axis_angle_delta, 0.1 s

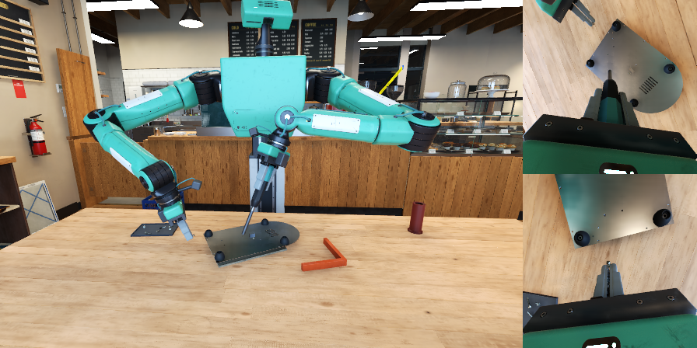R 462 -209 60, -14 31 -94, 91 42 0, 2. L 427 17 214, 17 -35 -92, -80 49 -33, 28. Base. Camera 1146 82 431, -97 -9 -24, -9 100 -1

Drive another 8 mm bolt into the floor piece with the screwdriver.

right position: 2.7 4.8 0.2; rotation: 0.91 0.41 -0.07 4.6; gripper: 0.0
left position: 0.6 1.1 -0.5; rotation: -0.38 -0.56 -0.74 12.8; gripper: 0.0
base: 0.0 0.0 0.0
